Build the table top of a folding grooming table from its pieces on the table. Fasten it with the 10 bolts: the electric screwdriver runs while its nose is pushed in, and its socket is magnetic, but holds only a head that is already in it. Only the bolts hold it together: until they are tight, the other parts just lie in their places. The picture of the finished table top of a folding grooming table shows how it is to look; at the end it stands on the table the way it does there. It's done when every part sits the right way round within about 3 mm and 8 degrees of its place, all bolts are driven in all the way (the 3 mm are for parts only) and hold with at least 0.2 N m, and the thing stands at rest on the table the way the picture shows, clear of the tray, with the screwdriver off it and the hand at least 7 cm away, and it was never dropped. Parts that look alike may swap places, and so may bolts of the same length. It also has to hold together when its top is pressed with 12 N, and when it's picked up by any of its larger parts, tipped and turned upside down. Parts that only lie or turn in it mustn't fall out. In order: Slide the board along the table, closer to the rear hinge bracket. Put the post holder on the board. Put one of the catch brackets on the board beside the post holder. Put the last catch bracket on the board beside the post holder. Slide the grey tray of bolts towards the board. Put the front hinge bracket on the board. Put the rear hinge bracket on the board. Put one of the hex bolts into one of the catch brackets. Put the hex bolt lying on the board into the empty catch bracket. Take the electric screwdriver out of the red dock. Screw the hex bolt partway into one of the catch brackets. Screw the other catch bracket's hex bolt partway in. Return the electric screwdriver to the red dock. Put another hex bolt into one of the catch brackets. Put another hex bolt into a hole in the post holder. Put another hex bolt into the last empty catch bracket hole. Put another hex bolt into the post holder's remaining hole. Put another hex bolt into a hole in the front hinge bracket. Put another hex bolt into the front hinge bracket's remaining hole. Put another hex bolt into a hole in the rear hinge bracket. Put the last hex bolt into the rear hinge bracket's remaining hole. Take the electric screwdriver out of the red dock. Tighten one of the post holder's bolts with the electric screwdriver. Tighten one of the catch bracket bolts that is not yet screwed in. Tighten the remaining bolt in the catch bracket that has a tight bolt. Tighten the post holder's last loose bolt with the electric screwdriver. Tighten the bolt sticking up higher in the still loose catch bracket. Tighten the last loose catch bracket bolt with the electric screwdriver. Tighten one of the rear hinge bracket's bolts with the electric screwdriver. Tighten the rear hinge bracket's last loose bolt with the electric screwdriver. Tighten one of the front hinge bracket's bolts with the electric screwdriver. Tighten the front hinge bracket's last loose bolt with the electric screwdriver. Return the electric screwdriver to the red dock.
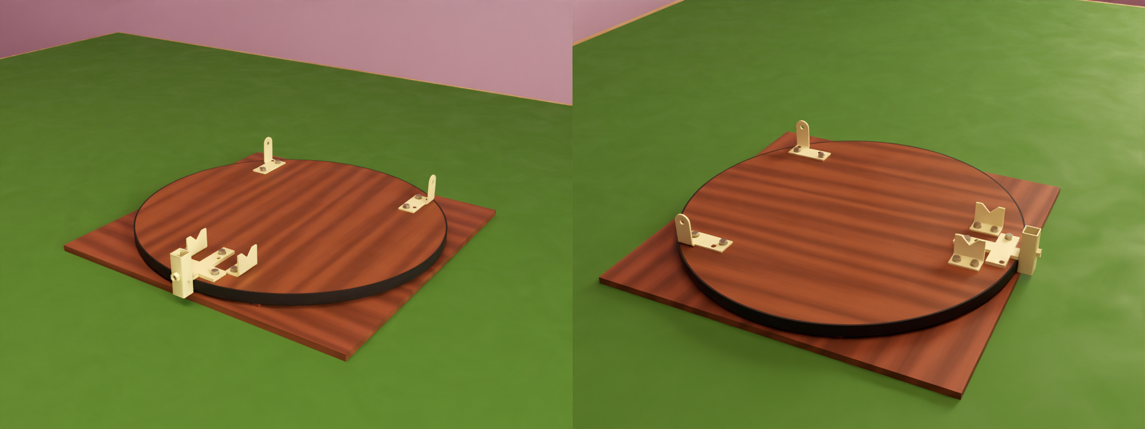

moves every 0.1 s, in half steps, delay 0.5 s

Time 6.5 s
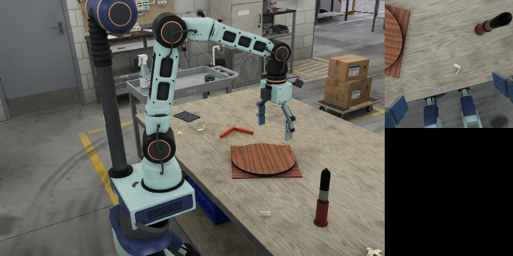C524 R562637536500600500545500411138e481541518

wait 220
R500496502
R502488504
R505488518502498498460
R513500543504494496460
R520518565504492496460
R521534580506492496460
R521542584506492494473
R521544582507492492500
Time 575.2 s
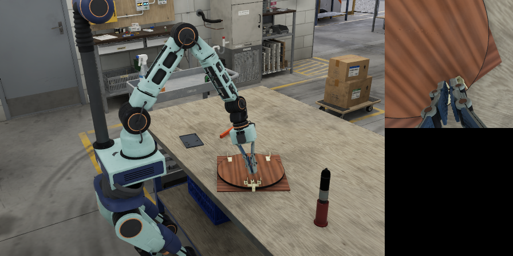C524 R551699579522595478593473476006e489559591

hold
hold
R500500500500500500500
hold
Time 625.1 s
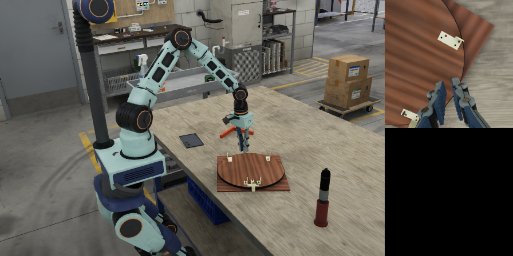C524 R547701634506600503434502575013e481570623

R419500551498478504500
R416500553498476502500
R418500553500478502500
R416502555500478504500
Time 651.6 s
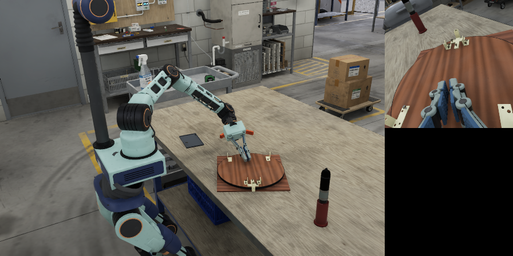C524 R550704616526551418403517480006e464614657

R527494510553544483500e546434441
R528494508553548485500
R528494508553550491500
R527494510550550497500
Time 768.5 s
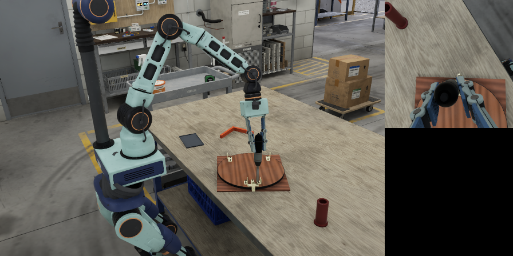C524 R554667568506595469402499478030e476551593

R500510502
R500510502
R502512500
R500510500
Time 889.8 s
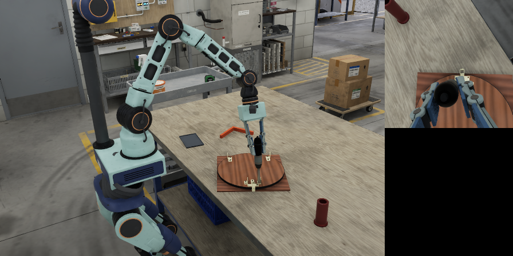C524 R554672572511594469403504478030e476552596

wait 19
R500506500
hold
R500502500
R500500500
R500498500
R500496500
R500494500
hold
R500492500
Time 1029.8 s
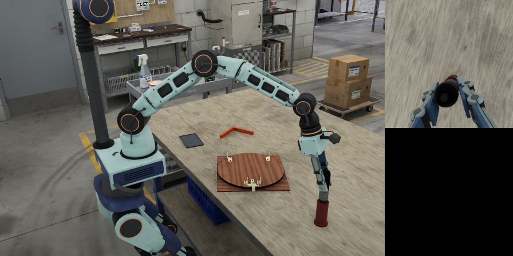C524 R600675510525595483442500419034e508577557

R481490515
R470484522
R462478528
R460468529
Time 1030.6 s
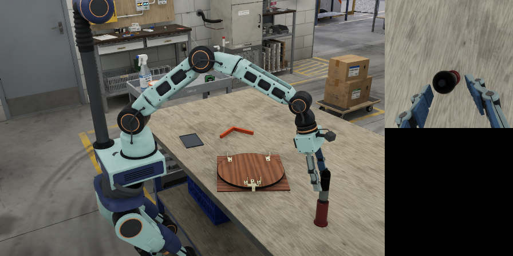C524 R596673513525595483442501419060e505573559

R492484505
R498494502
hold
hold
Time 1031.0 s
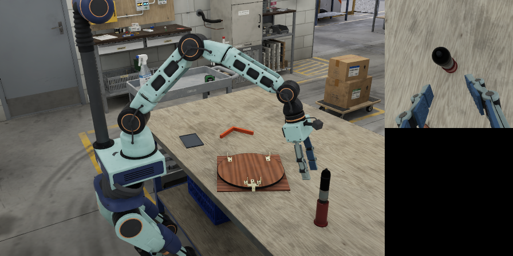C524 R588664519526595483442501419060e497563563

hold
hold
hold
hold
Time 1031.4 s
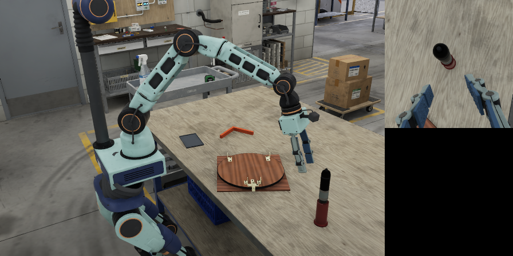C524 R586660521525595483442500419060e494560565

hold
hold
hold
hold
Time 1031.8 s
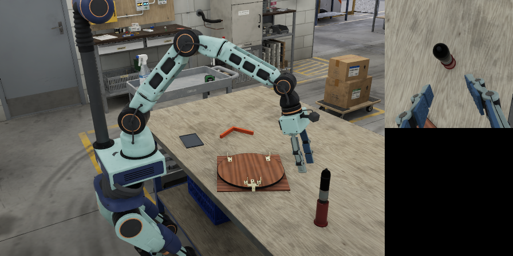C524 R586660521525595483442500419060e494561565

hold
hold
hold
hold
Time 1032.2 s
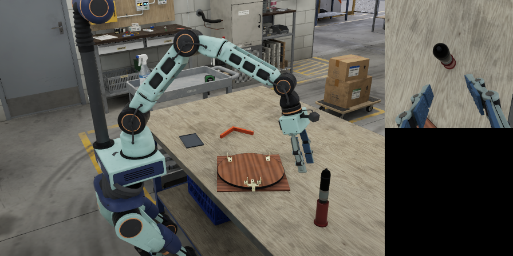C524 R586660521525595483442500419060e494561565

done
